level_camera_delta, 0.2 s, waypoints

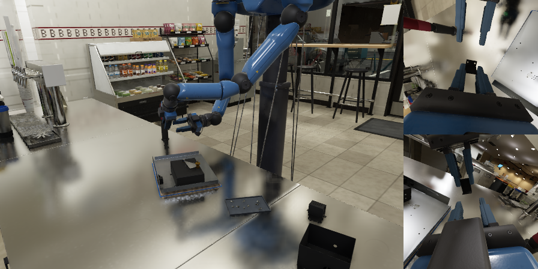R -139 441 1322, -90 2 -44, -37 -58 73, 41. L -183 410 1263, -23 81 54, 33 58 -74, 26. Base. Camera 597, -1 35 94, 100 3 0

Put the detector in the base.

R498499517499500500500 L507503497492513505474 B500500500
